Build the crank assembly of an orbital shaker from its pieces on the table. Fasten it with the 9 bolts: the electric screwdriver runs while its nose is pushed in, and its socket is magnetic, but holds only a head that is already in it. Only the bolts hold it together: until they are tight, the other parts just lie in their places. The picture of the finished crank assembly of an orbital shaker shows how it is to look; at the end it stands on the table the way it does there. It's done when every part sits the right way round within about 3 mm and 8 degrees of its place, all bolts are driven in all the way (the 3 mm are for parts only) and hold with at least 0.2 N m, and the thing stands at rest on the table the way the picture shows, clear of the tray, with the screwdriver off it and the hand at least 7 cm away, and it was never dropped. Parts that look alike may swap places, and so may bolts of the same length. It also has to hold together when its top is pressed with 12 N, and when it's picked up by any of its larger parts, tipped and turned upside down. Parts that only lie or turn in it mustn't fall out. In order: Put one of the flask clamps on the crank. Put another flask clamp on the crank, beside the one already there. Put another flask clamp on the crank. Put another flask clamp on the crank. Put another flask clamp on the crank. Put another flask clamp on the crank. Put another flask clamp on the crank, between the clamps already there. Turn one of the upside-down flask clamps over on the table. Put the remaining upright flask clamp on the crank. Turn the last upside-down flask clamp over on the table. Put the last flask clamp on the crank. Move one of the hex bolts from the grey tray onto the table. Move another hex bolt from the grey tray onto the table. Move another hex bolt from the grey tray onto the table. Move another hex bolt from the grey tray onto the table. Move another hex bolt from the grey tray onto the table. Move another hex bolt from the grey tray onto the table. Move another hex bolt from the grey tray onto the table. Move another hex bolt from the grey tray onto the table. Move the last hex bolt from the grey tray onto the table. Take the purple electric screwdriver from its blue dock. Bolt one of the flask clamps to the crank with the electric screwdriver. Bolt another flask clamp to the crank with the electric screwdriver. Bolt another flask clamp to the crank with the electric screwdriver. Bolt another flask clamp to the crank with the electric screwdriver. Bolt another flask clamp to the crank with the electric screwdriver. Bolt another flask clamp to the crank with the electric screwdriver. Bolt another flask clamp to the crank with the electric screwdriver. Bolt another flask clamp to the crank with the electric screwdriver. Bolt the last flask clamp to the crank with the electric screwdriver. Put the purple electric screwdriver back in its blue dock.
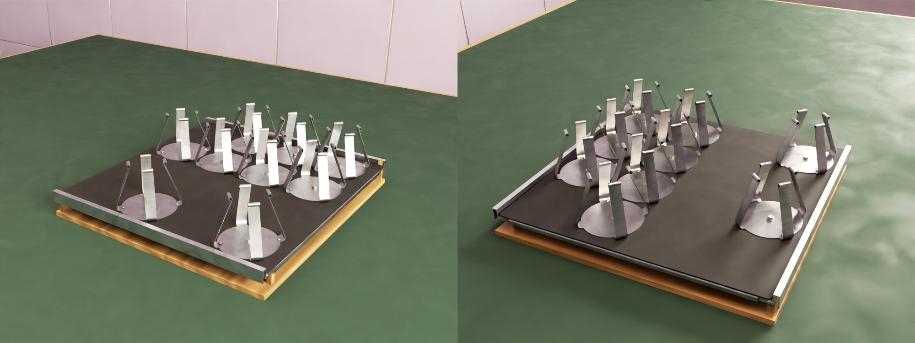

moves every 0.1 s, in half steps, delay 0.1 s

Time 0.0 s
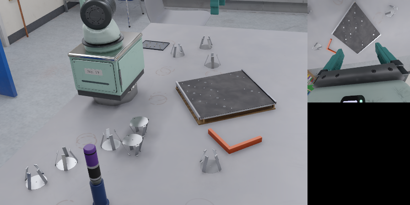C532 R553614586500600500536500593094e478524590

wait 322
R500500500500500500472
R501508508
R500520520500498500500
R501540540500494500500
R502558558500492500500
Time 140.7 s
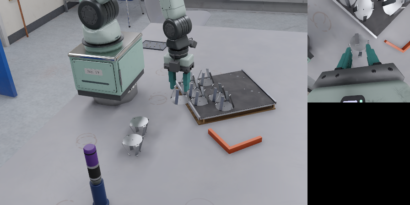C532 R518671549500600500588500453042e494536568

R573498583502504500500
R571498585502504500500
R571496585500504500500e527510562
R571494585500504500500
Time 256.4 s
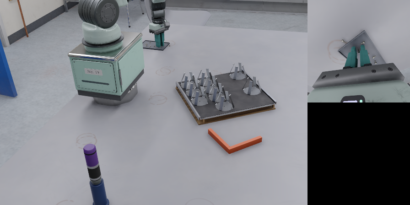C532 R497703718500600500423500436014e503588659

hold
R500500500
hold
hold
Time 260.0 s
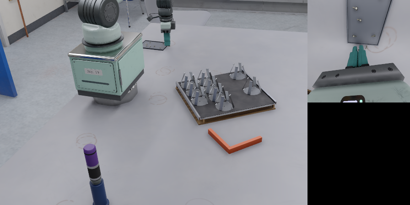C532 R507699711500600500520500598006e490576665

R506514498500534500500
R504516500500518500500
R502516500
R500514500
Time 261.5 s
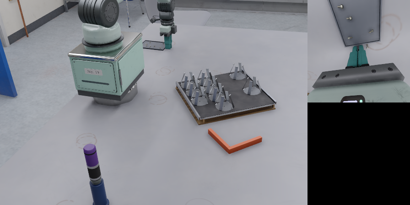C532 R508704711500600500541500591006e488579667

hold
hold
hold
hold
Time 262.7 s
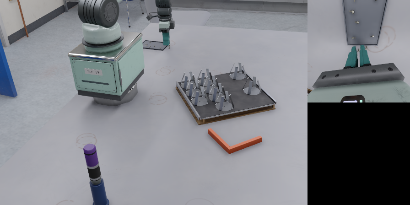C532 R505698712500600500517500599019e489576665

R469496518500426500500
R469498518500426500500
R471498516500428500500
R469498516500426500500
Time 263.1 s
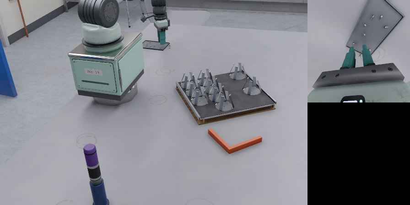C532 R499698716500600500466500594024e489576665

R471496518500430500500
R473498518500438500500
R479498514500452500500
R485498507500466500500
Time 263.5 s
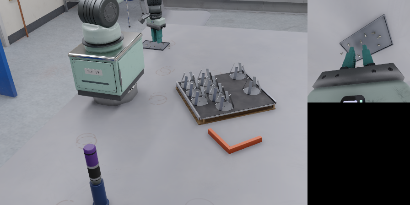C532 R493697719500600500426500567024e490577665

R492498505500480500500
hold
hold
R500500500
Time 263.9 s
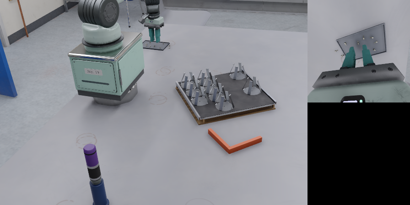C532 R491697720500600500415500553024e490578665

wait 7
R500502500500500500490
R500510500500498500500
R498520498
R498524498
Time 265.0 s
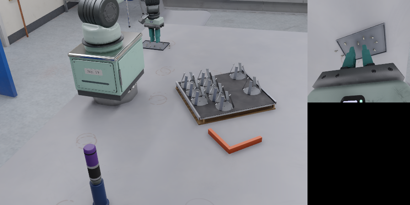C532 R491698720500600500415500553016e490579665

R500520500
R500514500
R500510500
R500508500
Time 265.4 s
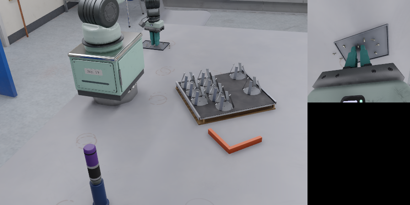C532 R491702720500600500415500553014e490581667

R500506500
R500504500
hold
R500500500500500500486
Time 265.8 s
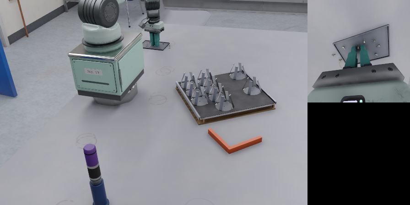C532 R491703720500600500415500553014e490582667

R500500500
hold
hold
R500498500
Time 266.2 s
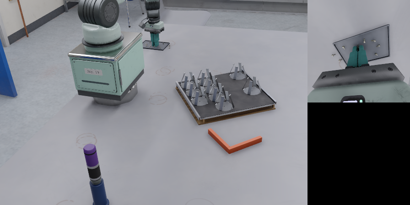C532 R491703720500600500415500553006e490582667

R500490500
R500482500
R500480500
R500484500
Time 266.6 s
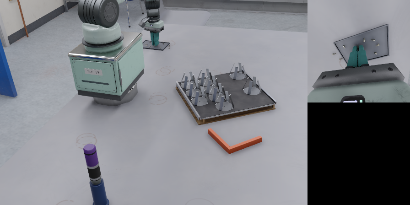C532 R491701720500600500415500553006e490581667

R498490500
hold
hold
hold
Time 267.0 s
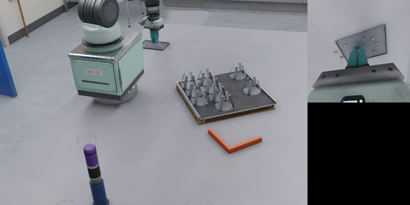C532 R491699720500600500415500553006e489579666

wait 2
R504500498500508500500
R510500493500520500500
R515500487500538500500
R520500478500554500500
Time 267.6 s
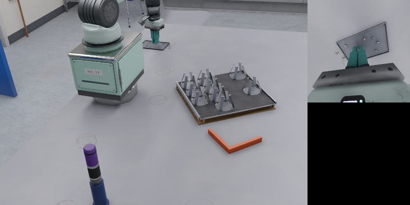C532 R492699719500600500420500561006e489579666

R524500474500566500500e503486492
R530500470500574500500
R532502467500576500500
R532500469500578500500
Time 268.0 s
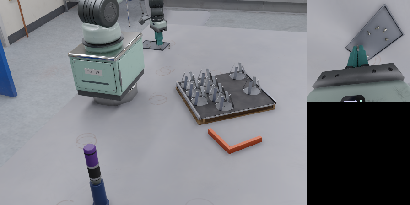C532 R497699714500600500457500590006e490576665

R530500470500578500500
R528498472500576500500
R524500472500570500500
R524502476500564500500
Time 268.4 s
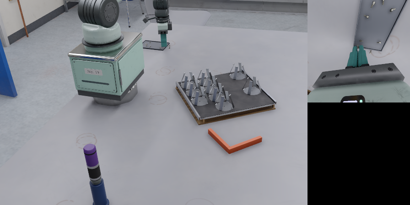C532 R503699708500600500511500599006e489574664

R519510483500548500500
R513516489500532500500
R506520494500516500500
R502518498
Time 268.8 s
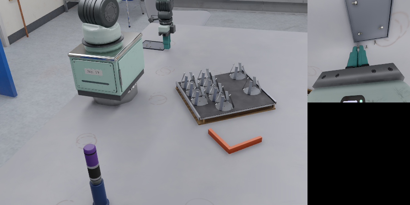C532 R506702705500600500541500591006e489574664

R500516498
R500510500
hold
hold
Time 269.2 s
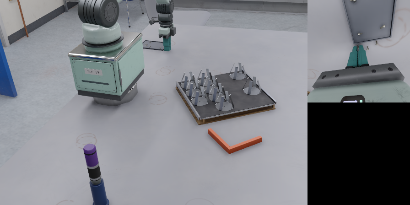C532 R506704704500600500541500591006e489576665

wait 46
R500504500500500500515
R500504500500500500505
hold
hold
R502496500
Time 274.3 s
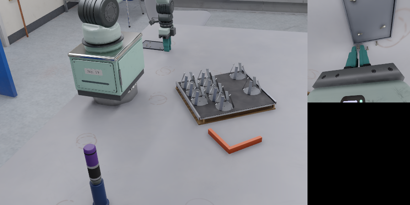C532 R506704704500600500541500591011e489576665

R500482502500498500500
R496470504500492500513
R487472511500476500500
R477482516500460500500
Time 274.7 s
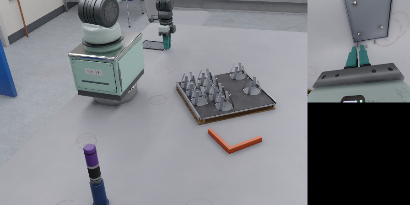C532 R505700705500600500534500594016e488573664

R466490523500442500500
R458494527500428500500
R456498529500422500500
R456496531500418500500
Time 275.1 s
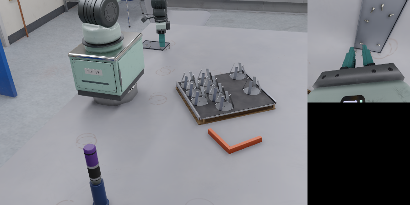C532 R498698710500600500488500599024e487573665

R456496531500418500500
R456496531500420500500e502512504
R458496529500424500500
R466496525500436500500
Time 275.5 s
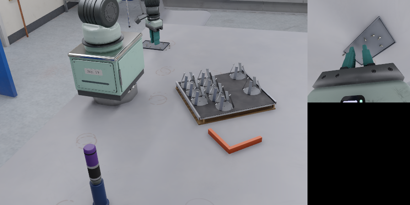C532 R490697716500600500441500581024e486574666

R473498520500454500500
R481500514500470500500
R490500505500486500500
hold
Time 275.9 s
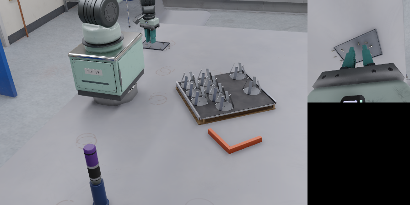C532 R485697720500600500420500560024e486576667

R500500500
R500500500500500500500
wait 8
R500502500500500500487
R500510500
R500520500500502500500
R500522498
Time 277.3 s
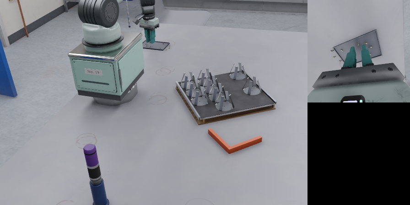C532 R485698720500600500419500559013e486577667

R500516500
R500510500
R500510500
R500508500
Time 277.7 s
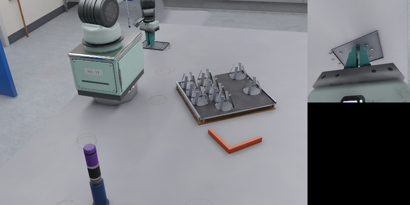C532 R485702719500600500420500560011e486580668

R500506500
R500506500
R500506500
R500504500
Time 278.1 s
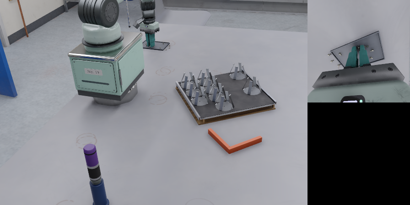C532 R485703719500600500420500560011e486581669

hold
R500500500500500500489
hold
hold
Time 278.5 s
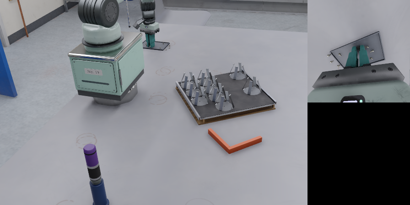C532 R485703719500600500420500560006e486581669

hold
R500498500
R500490500
R500482500
R500478500
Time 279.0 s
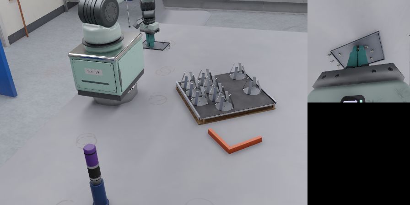C532 R485703719500600500420500560006e486580668

R500482500
R500490500
hold
hold
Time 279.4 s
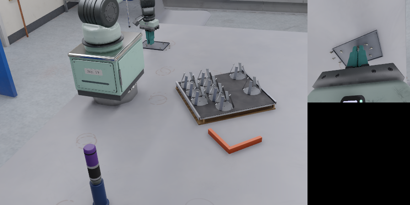C532 R485699719500600500420500560006e486578667

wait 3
R506500500500506500500
R514500501500518500500
R526500502500532500500
R534500503500548500500
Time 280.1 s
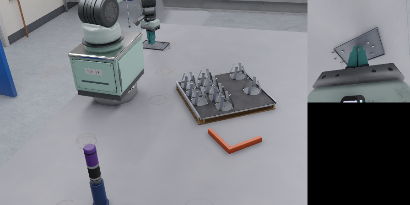C532 R487699720500600500427500569006e486578667

R544500505500562500500
R550500504500570500500
R554500504500572500500
R556500504500574500500
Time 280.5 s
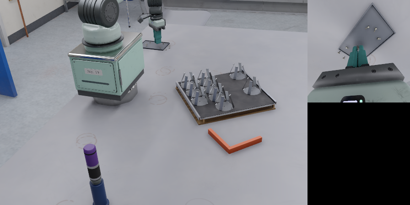C532 R497699720500600500467500594006e487579667

R557500506500574500500
R555500506502574500500
R551498506502568498500e512516499
R544500503500560500500
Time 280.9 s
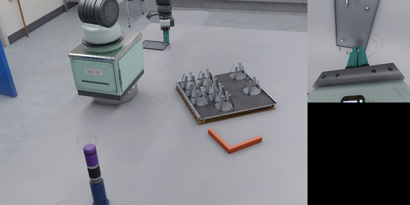C532 R507699721500600500512500599006e489582667

R534506501500546500500
R522516500500528500500
R510520501500514498500
R504520498
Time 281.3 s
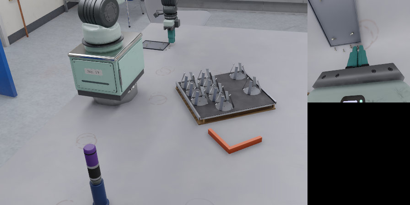C532 R513701722500600500540500592006e491585667

R500514500
R500510500
hold
R500502500500500502500
